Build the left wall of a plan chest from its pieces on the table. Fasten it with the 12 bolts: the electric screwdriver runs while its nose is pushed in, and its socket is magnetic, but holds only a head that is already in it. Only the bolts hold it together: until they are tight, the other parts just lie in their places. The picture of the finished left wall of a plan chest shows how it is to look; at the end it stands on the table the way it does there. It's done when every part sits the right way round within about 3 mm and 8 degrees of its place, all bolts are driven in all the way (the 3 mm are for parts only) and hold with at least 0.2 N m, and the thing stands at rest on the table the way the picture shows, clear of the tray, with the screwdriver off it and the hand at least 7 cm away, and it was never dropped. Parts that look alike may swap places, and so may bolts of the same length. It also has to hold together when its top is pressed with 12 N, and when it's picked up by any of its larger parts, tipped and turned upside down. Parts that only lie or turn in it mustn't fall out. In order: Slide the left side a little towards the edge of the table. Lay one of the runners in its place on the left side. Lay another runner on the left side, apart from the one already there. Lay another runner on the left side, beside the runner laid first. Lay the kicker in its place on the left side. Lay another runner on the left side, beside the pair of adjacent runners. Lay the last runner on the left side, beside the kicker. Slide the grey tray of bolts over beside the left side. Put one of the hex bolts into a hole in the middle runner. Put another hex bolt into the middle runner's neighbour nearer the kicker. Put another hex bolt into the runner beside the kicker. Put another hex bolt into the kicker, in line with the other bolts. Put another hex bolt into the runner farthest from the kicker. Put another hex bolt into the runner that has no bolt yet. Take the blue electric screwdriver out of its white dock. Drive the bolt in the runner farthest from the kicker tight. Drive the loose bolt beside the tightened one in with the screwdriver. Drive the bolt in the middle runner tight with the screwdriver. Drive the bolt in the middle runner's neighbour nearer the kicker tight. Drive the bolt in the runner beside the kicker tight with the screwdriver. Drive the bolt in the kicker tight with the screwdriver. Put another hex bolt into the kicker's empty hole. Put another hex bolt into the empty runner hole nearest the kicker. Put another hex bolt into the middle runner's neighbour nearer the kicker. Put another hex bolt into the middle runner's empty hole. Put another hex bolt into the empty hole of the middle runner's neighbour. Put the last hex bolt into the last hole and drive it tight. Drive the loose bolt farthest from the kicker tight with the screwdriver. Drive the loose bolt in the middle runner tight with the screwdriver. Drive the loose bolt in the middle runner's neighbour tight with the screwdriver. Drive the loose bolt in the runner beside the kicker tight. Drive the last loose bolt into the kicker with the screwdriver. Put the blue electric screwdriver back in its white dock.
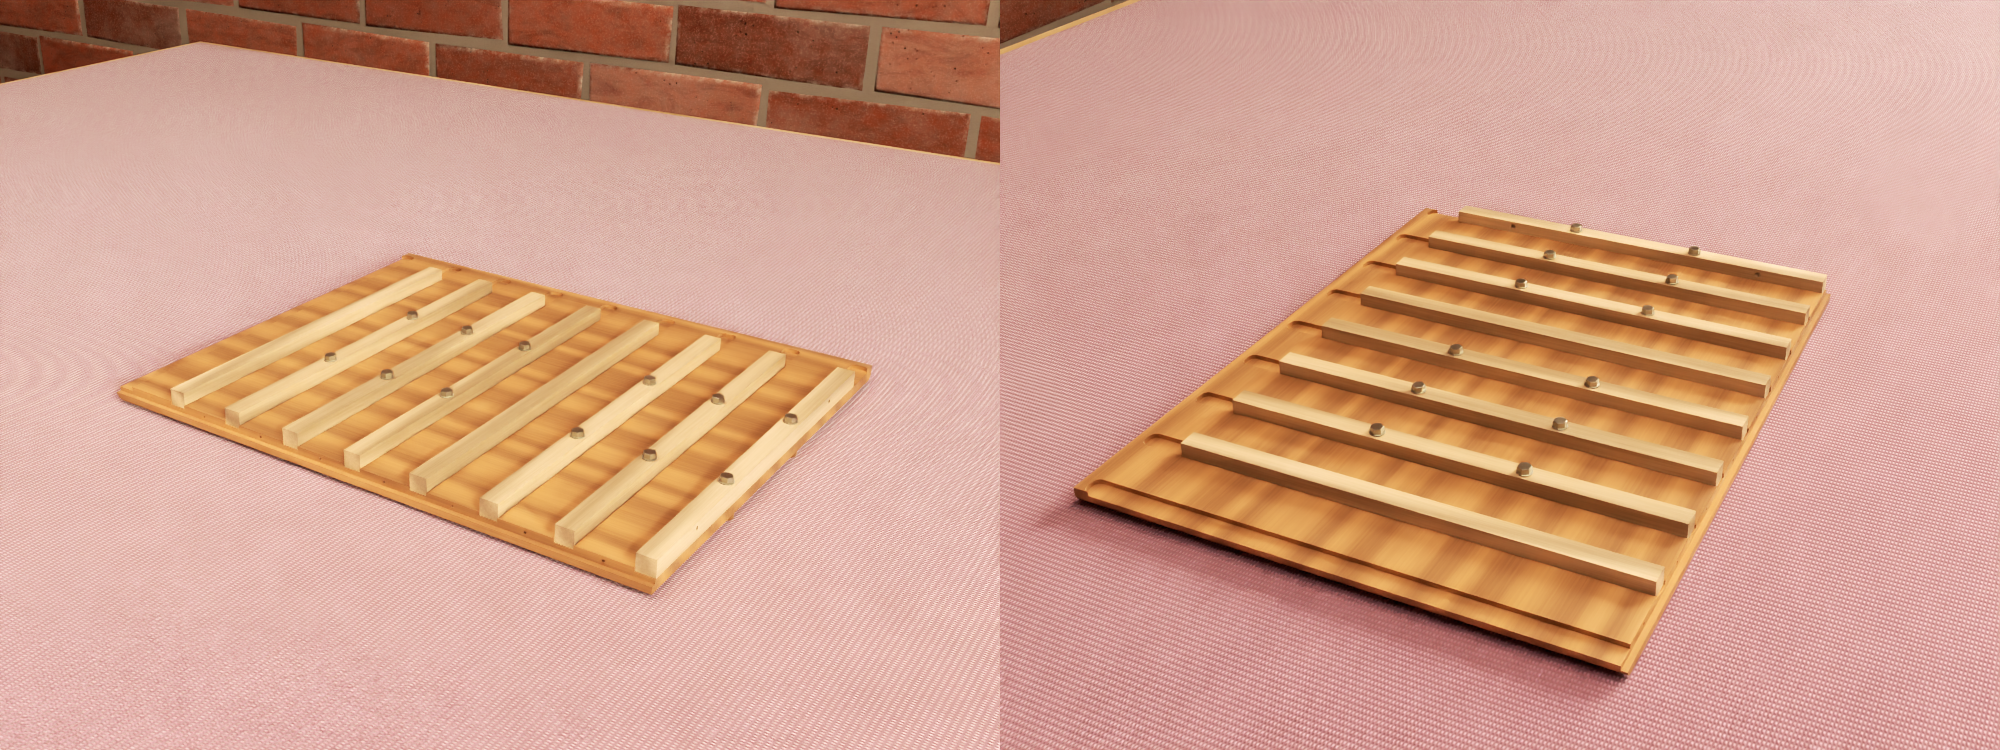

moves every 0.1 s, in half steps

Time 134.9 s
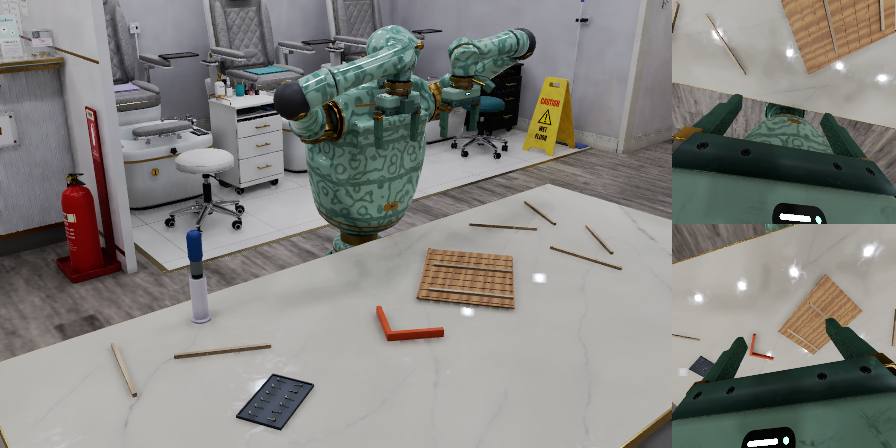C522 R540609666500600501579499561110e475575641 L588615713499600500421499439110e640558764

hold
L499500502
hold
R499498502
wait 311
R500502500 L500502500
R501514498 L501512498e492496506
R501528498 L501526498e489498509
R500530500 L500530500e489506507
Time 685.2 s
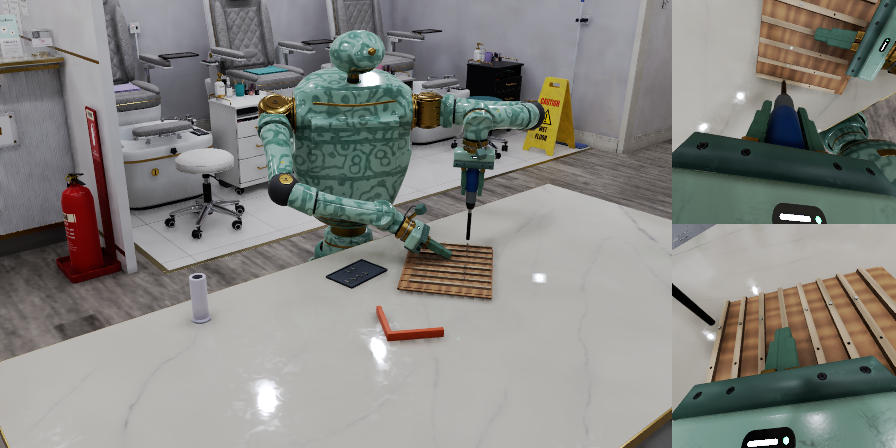C522 R581692675586547479477499403000e464649693 L598656700499600500403499523034e649610751

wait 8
L501500498
L501504498
L501508498
L501510498
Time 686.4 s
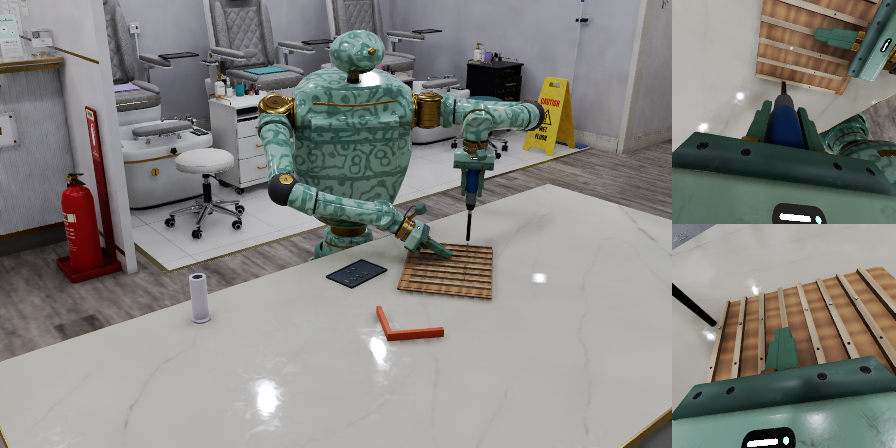C522 R581692675586547479477499403000e464649693 L598657700499600500403499523034e649610751

L501512498
L500514500
L500512500
L500514500
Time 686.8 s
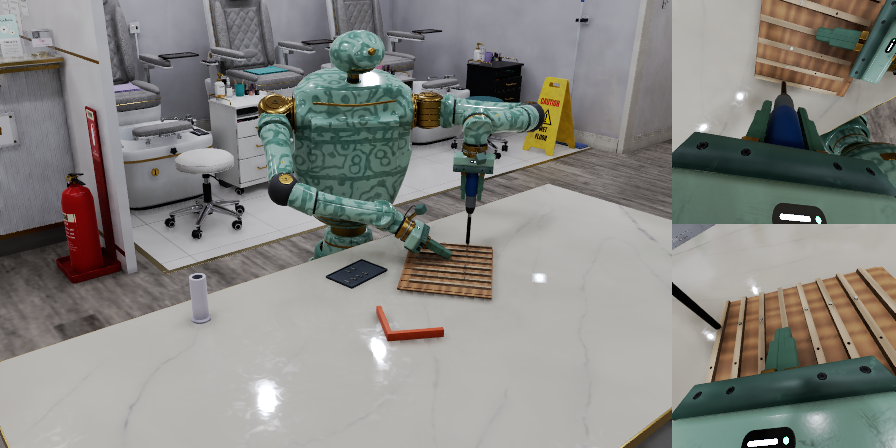C522 R581692675586547479477499403000e464649693 L598660700499600499403499523034e649611751

L501514498
hold
L502510501
L502508501
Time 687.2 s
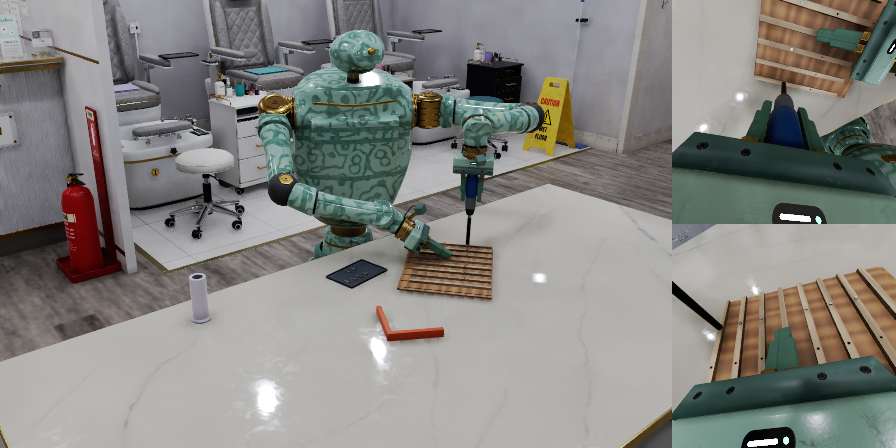C522 R581692676586547479477499403000e464649694 L597661700499600499403499523034e649612751

L502510501
L500512500
hold
hold
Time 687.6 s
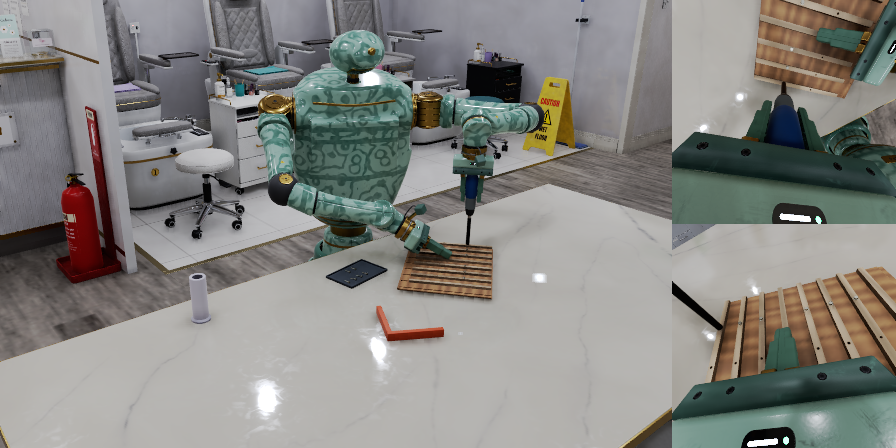C522 R581692676586547479477499403000e464649694 L597661700499600499403500523034e649612751

L502512501
hold
hold
hold
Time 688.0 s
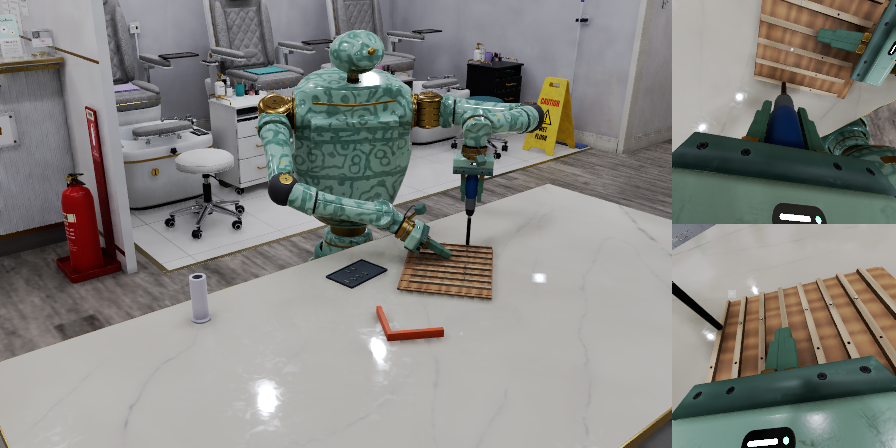C522 R581692676586547479477499403000e464649694 L597661700499600499402499522034e649612751

hold
hold
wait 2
L500514500
hold
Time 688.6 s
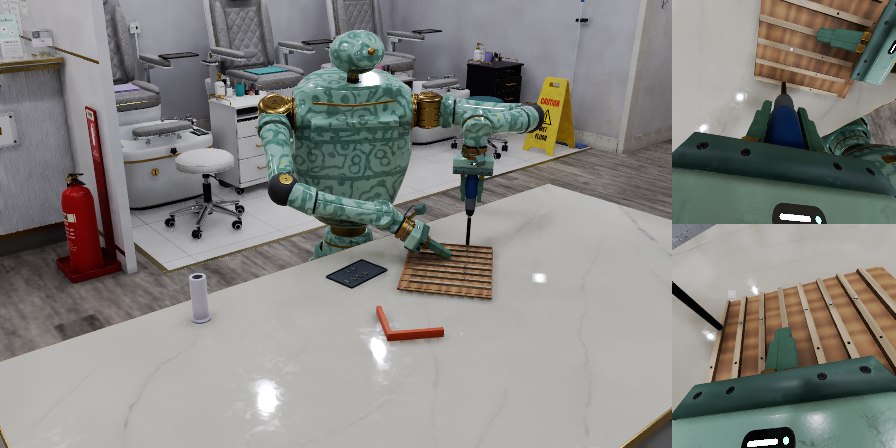C522 R581692676586547479477499403000e464649694 L597661700499600499403500523034e649612751

L502512501
hold
hold
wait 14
L500514500
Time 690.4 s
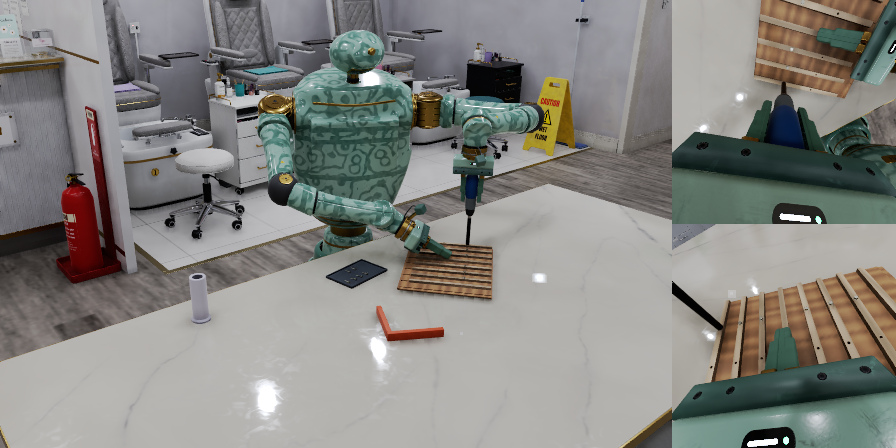C522 R581692676586547479477499403000e464649694 L597661700499600499403499523034e649612751

hold
hold
hold
hold
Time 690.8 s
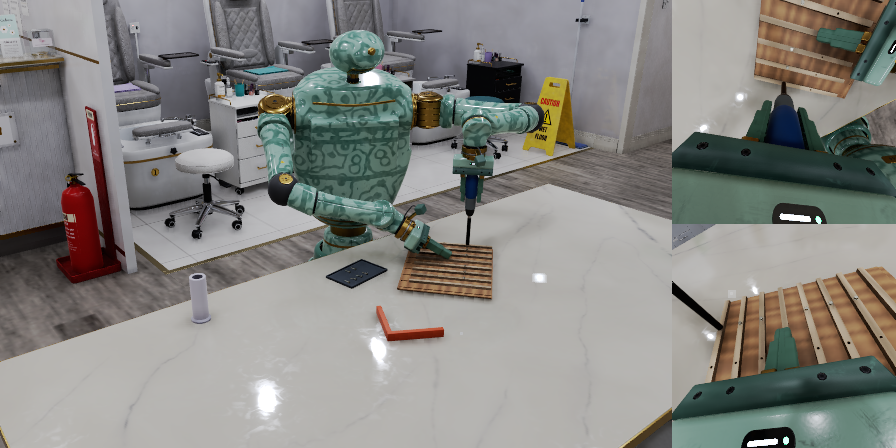C522 R581692676586547479477499403000e464649694 L597661700499600499403500523034e649612751

hold
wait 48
L502512501
L502508501
L502502501
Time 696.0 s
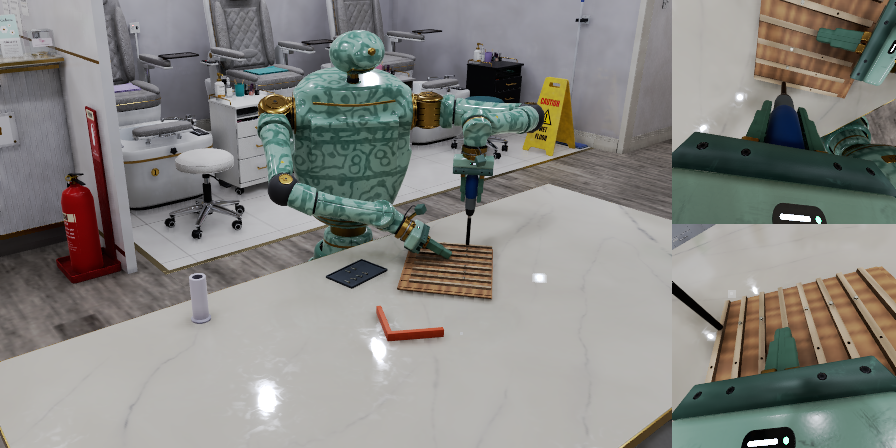C522 R581692676586547479477499403000e464649693 L597661700499600499403499523034e649612751

L500496500
L500492500
L502488501
L502480501
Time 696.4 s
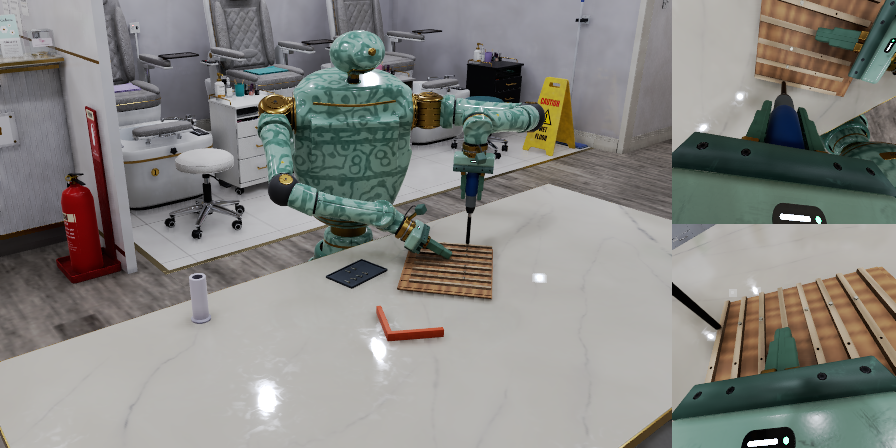C522 R581692675586547480477499403000e464649693 L598659700499600499403499523034e649611751

L500476500
R496518499 L500472500
R496514499 L500466500
R498510499 L503460497
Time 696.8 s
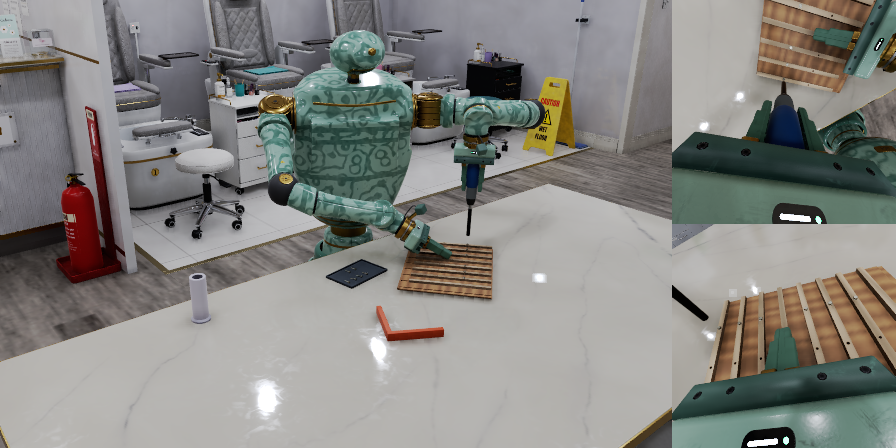C522 R581692675585548479477499403000e464649693 L598652700499600500403499523034e649609751

R497502501 L509458490
R497490501501500504514 L519454481
R498470499501500503513 L530438472
R493460502503500503500 L539420468
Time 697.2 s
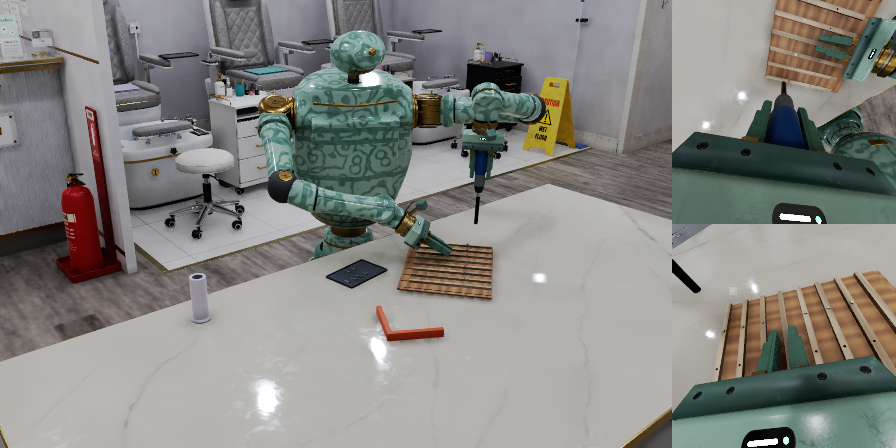C522 R580688675584550480477500403013e464646692 L603640695498600500403499523034e648604749

R475476505510502507500 L544414468
R452494506519502514500 L541418469
R425504506529504522500 L532430472e488452492
R401504507535508528500e445426476 L524446478
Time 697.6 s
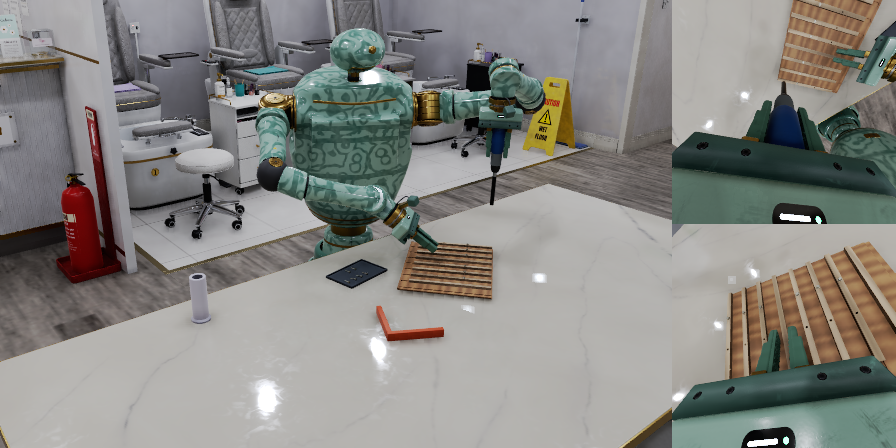C522 R568686676577562486473512404013e457636688 L611623688498600500403499523034e646596747

R391500512537508530500 L517460486e490466497
R388508515540508533500 L512480489
R391502512540510533500 L506486494
R391506514537512535500
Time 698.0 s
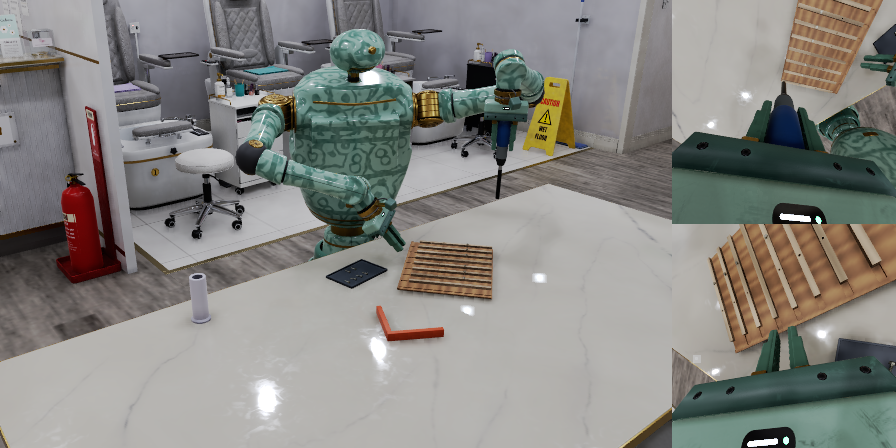C522 R544687679559580502460531413013e444623685 L613619687499600500403499523034e645591747

R390506509535512534500
R390504509535512536500 L500498500
R389502511534514538500
R389498513534514540500
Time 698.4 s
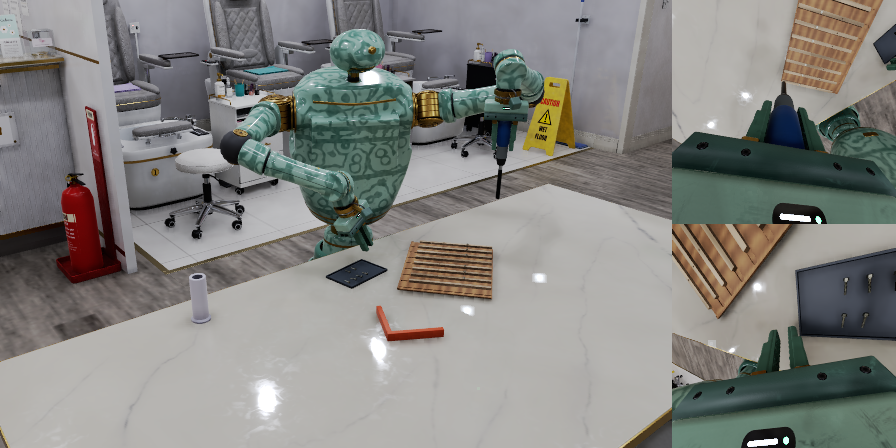C522 R520688681538591518443538428013e434616686 L613619686499600500403499523034e645591747

R389498513532514539500
R388502511531514541500
R389500511529514543500
R389496511528514544500
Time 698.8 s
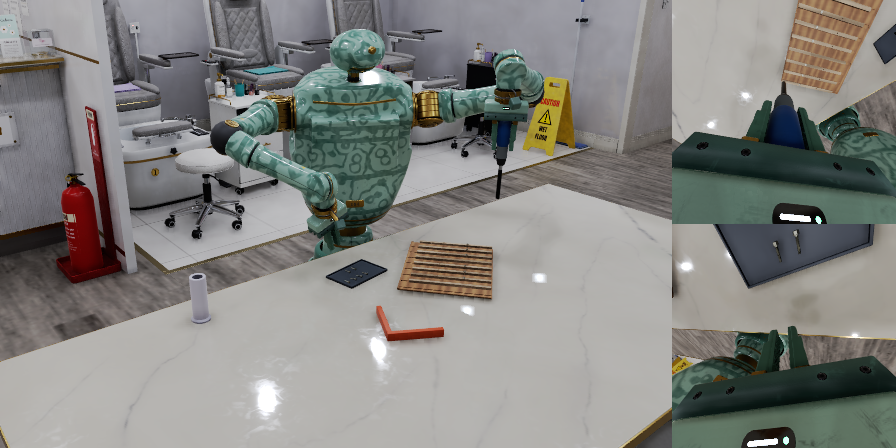C522 R496687683513592536425533443013e427610688 L613619686499600500403499523034e645591747

R388494511526514544500
R386494510524514545500
R388496511522512545500
R394496511520512542500
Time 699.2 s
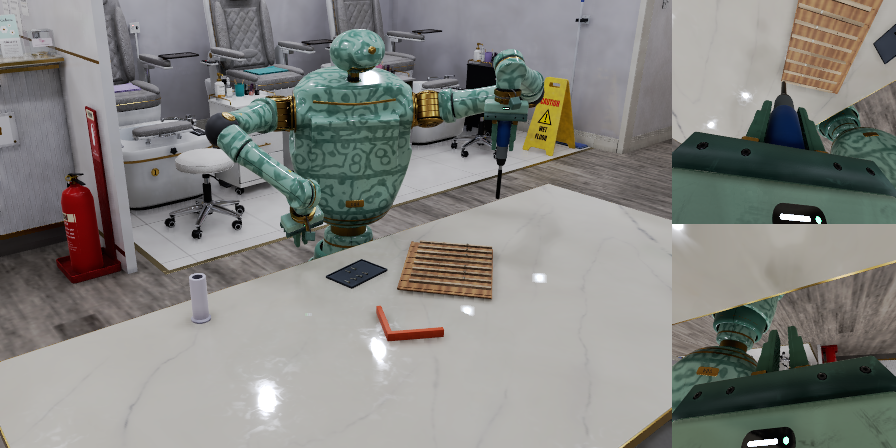C522 R472686686489585551412516456013e424604689 L613619686499600500403499523034e645591747

R411494510517510539500e497494501
R431496506513508531500
R453498504509504524500e501504498
R470498503505502516500
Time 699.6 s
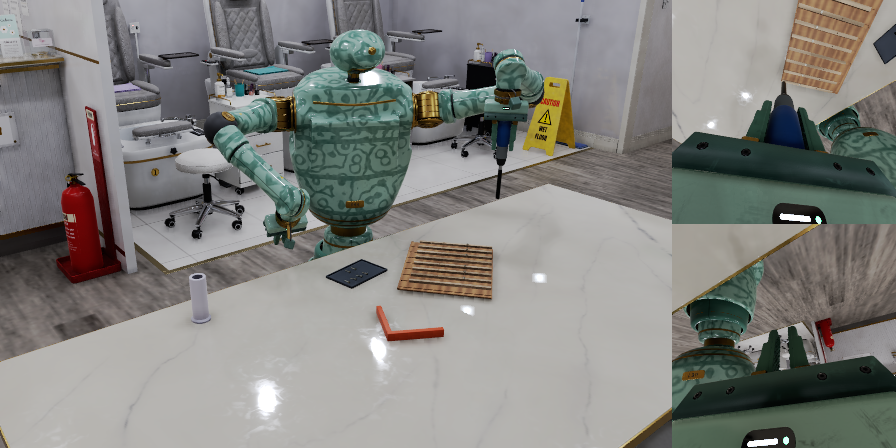C522 R459685687476577560408501462013e423604690 L613620687499600500403499523034e645591746

R485498502
hold
hold
hold
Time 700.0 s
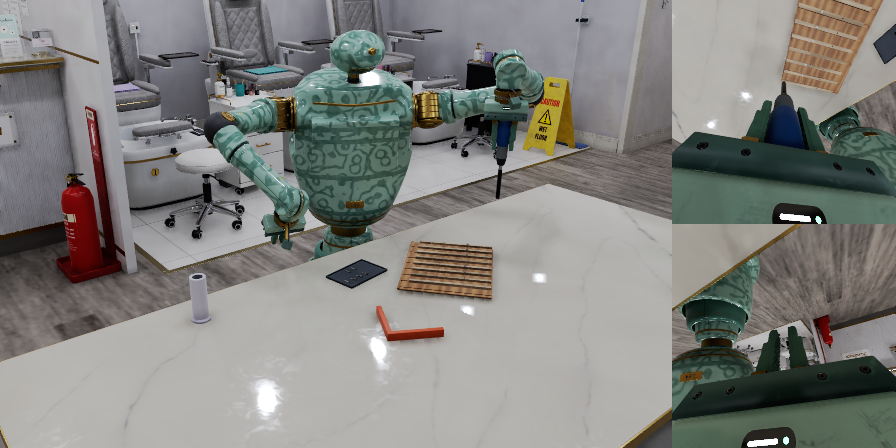C522 R458685687475576560407499462013e423604689 L613619686499600500403499523034e645591746

hold
B500500502
B502500511
B506499524
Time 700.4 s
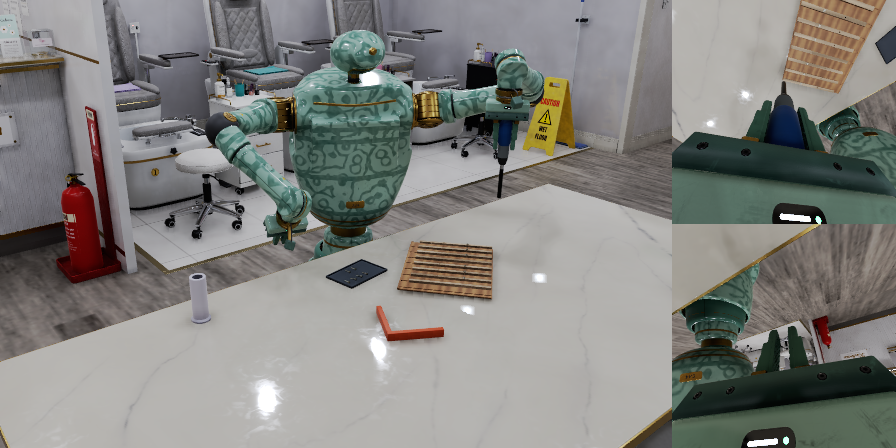C522 R461685685473576559408499460013e425604688 L616619688499600500402499521034e645591748

B509498538
B511498550
B513498560
B515498568
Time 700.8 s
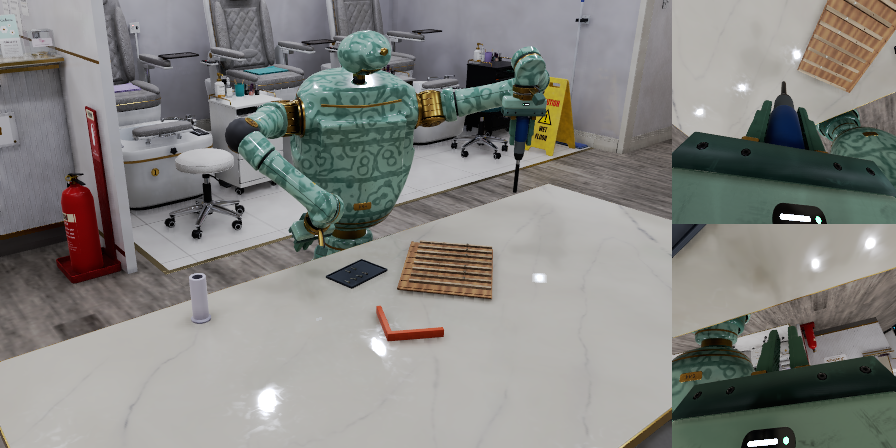C522 R479685673464576554416499446013e441604672 L631619701499600499400499505034e650591763

R500500500 B516498572
B517498572
B516498570
B514498565
